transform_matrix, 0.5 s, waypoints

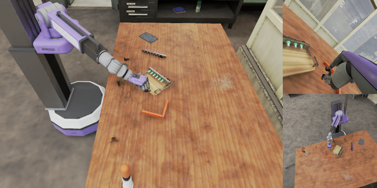R 665 -399 837, 34 -13 -93, 92 -15 36, 0, tips 15 34 121, 15 65 122, 7 33 70, -8 29 64, -17 31 56. Base. Camera 660 -1154 1655, -2 66 -75, 100 3 0
matrix: 0.189 0.922 0.339 0.665 0.979 -0.152 -0.135 -0.399 -0.073 0.357 -0.931 0.837; gripper: 0.000; thumb: 0.015 0.034 0.121; index: 0.015 0.065 0.122; middle: 0.007 0.033 0.070; ring: -0.008 0.029 0.064; little: -0.017 0.031 0.056
base: 0.000 0.000 0.000

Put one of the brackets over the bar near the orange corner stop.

matrix: -0.253 0.893 0.372 0.679 0.868 0.379 -0.321 -0.251 -0.428 0.242 -0.871 0.845; thumb: 0.016 0.045 0.117; index: 0.017 0.052 0.119; middle: 0.007 0.032 0.070; ring: -0.008 0.029 0.063; little: -0.016 0.030 0.057
